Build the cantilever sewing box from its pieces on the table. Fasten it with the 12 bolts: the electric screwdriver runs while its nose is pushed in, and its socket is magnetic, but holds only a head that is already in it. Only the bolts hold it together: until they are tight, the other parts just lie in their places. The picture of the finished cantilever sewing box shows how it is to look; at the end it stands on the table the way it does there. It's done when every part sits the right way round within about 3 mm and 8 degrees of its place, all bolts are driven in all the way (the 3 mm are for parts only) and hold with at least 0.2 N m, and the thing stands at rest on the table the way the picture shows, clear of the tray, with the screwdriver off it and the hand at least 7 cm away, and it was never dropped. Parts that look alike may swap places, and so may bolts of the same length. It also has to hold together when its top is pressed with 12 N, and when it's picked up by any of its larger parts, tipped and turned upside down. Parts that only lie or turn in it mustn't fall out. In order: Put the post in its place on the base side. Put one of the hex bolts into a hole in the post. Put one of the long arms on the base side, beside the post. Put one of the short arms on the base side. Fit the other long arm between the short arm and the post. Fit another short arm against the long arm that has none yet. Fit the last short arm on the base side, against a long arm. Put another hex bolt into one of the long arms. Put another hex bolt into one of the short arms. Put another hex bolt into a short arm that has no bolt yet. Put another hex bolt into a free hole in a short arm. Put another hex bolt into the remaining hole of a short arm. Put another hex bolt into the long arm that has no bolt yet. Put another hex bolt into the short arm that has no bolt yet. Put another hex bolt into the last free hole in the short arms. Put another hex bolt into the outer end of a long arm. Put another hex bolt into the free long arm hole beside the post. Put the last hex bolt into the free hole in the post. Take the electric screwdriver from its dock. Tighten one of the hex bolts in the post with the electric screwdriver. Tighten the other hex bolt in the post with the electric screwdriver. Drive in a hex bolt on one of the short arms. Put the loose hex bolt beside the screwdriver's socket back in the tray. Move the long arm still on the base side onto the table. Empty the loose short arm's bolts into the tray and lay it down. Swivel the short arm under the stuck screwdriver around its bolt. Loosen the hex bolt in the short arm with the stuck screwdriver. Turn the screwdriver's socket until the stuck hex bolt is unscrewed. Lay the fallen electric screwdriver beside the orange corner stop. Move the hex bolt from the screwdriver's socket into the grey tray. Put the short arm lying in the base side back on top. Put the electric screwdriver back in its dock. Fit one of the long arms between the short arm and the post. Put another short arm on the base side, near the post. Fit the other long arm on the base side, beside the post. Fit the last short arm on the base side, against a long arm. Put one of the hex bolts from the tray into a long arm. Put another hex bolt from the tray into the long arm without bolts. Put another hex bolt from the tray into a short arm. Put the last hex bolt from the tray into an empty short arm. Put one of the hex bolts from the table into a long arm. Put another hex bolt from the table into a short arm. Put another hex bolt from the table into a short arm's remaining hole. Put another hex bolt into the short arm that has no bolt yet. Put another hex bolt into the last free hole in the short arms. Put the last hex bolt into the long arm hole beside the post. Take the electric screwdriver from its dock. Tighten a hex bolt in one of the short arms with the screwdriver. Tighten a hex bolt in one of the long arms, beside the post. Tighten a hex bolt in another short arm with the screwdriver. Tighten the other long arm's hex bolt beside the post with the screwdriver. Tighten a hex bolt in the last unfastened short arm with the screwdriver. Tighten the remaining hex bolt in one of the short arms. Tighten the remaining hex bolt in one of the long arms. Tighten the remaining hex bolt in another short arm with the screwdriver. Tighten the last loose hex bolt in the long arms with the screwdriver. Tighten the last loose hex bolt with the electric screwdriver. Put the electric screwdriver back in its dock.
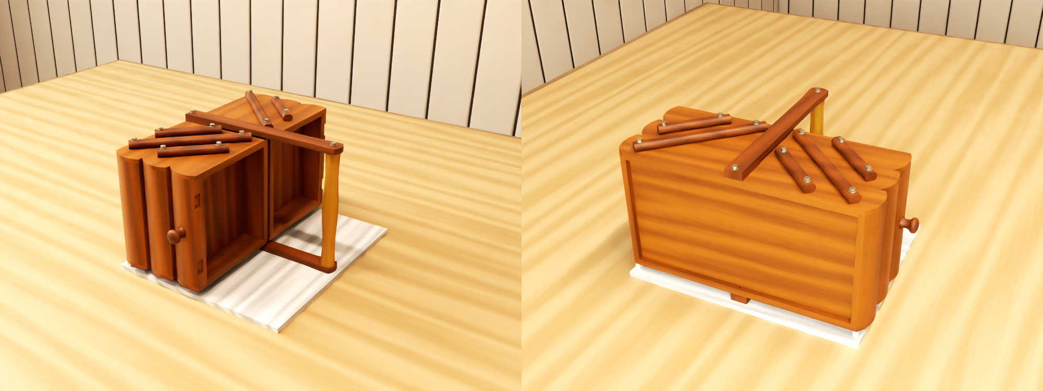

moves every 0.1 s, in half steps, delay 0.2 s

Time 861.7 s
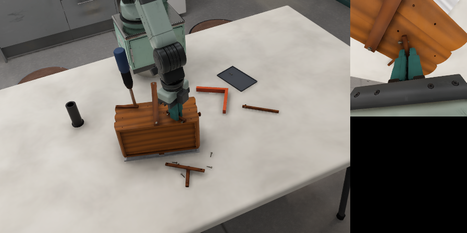C544 R486691446501600500563499578008e460577499

hold
hold
hold
hold
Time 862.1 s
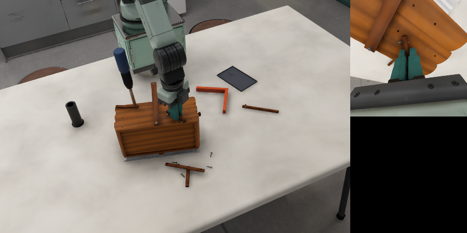C544 R486691446501600500563499578008e460577499

hold
hold
hold
hold
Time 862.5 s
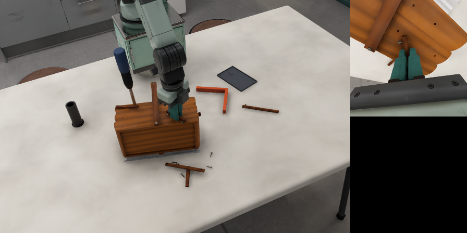C544 R486691446501600500563499578008e460577499

hold
hold
hold
hold
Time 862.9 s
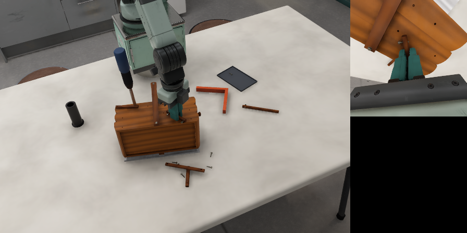C544 R486691446501600500563499578008e460577499

hold
hold
hold
hold
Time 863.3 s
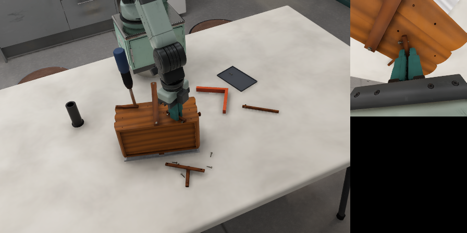C544 R486691446501600500563499578008e460577499

hold
hold
hold
hold
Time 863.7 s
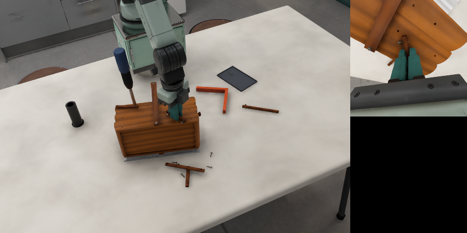C544 R486691446501600500563499578008e460577499

hold
hold
hold
hold
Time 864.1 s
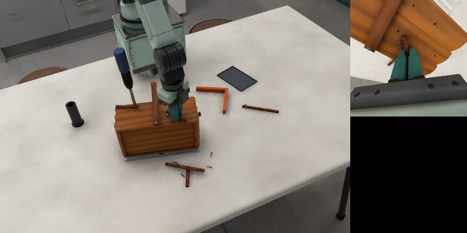C544 R486691446501600500563499578008e460577499

R500496500
R500480500
R503464506500496500500
R516452523500480500500
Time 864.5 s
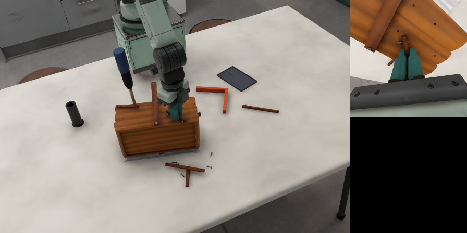C544 R486691446501600501563499578008e459576500

R531450545501460499500
R542460562503444500500
R547476571504438499500
R551488572504436499500
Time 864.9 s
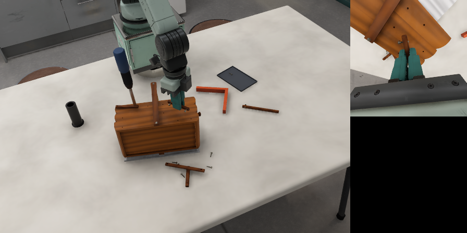C544 R490681453501600501545499589008e459568507

R551494572503434500500
R554498573503432500500
R553504571504434502500
R556508566504436502500
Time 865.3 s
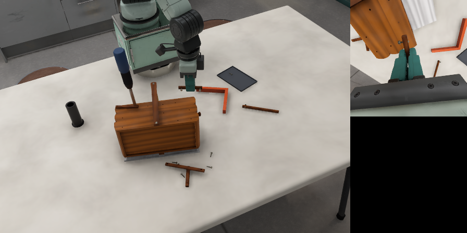C544 R501678469500600503497497600008e461564512

R560514564504434502500
R563524562504436502500
R565534557503436500500
R567544557503436500500
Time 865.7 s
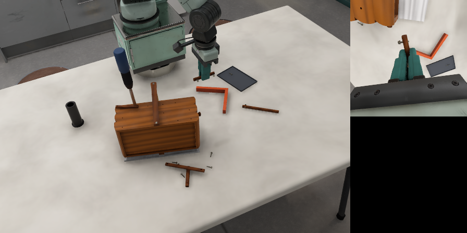C544 R514680484496600505449494586008e467566512

R565550557501438501500
R559552560501440501500
R557554564501440501500
R554554564501440501500
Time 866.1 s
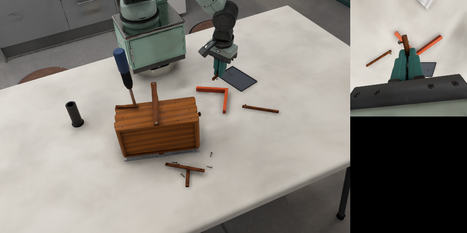C544 R528690497493600505415492552008e480574508

R552554567500440503500
R547552571500440503500
R544552574500440503500
R540554575500440503500
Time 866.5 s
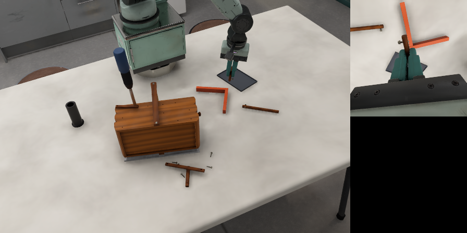C544 R539702512489599501401489509008e495583509

R533554573499442501500
R526554577499440501500
R516548570499446501500
R510544554501460501500
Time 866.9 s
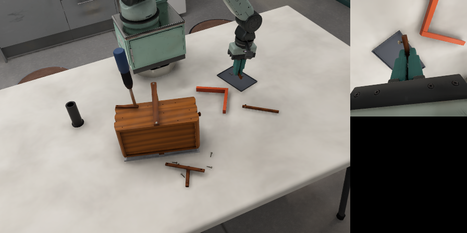C544 R547714528488599495408487464008e510592515

R504542537501474501500
R501534518500486500500
R500524506
R501510501
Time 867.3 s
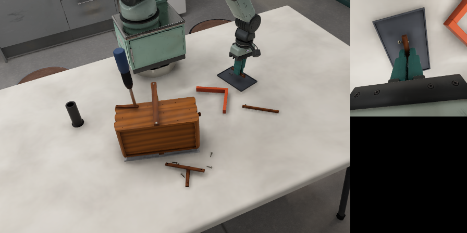C544 R549724539488599492421486440008e518599520

R500504500
hold
hold
hold
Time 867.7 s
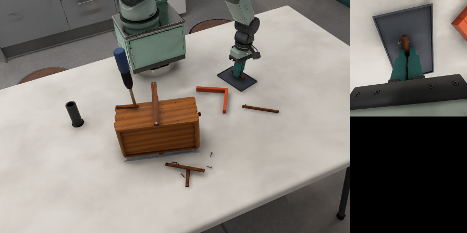C544 R549726539489599492422486439008e519600520

R499498499499500501500
R495498494496500507500
R489498491491500511500
R483498488487500518500
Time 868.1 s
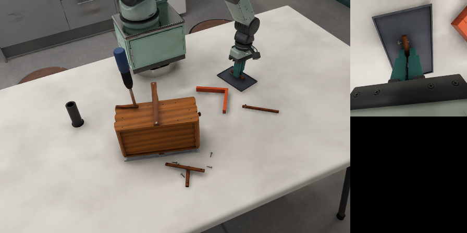C544 R549726539488599491422485439008e519600520

R485496487482500522500
R490498493481500523500
R497500500481500526500
R500500500481500526500
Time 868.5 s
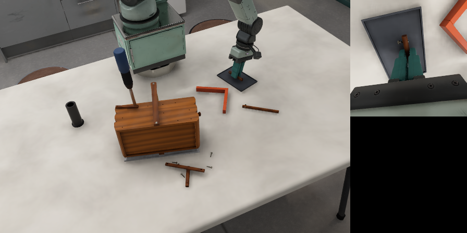C544 R546726536475595480425468442008e524602525

R499500499479500525500
R499500499479500525500
R500500500481500526500
R500500500482500525500
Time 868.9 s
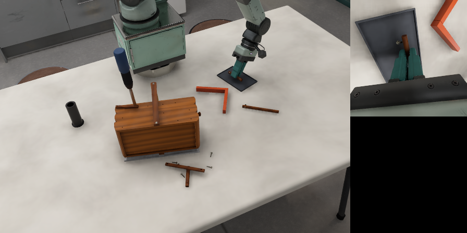C544 R545726536457584467433446449008e531610534

R499500501482500522500
R499500499485500519500
R500500500490500515500
R500500500493500510500
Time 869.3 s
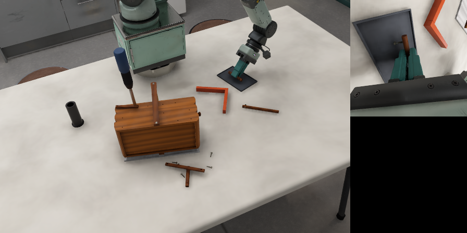C544 R545726536443570457444429457008e536619541

R500500500496500504500
hold
hold
hold
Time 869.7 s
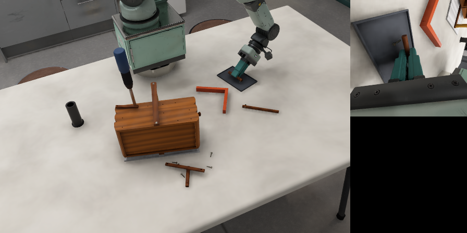C544 R545726536439564454449424461008e537622544

hold
Re506494521
Re506494521
Re504494519
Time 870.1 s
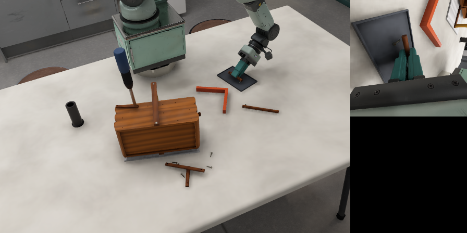C544 R545726536439565454449424461008e537622544

hold
hold
hold
hold
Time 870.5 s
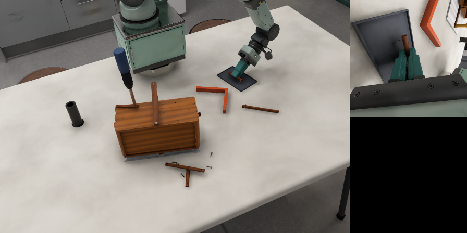C544 R545726536439564454449424461008e538621546

hold
hold
hold
hold
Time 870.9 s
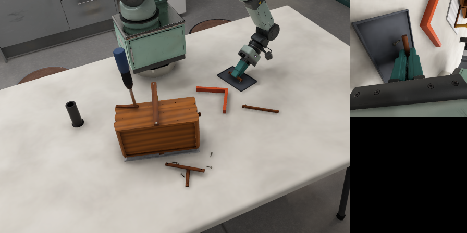C544 R545726536439565454449424461008e538621546

hold
hold
R499498499
hold
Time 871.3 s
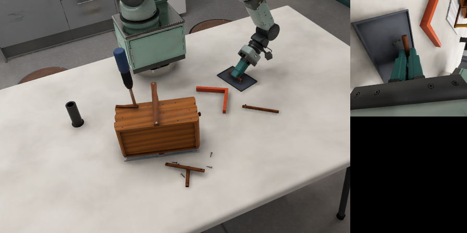C544 R545726536439565454449424461008e538621546

R499496499
R497496497
R497496497
R496496498
